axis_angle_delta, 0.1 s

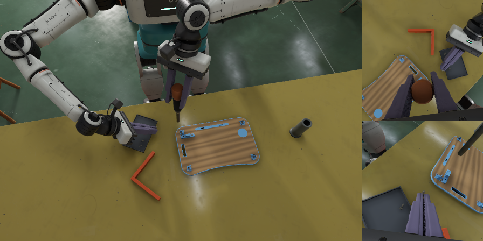R 438 -142 52, -11 70 -71, 90 38 23, 2. L 457 -51 281, 29 -20 -94, -58 -82 0, 35. Base. Camera 806 -93 871, -43 7 -90, 16 99 0

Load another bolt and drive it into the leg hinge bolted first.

right position: 0.8 2.9 0.7; rotation: 0.78 0.55 -0.29 18.8; gripper: 0.0
left position: 0.0 0.0 0.1; gripper: 2.5
base: 0.0 0.0 0.0
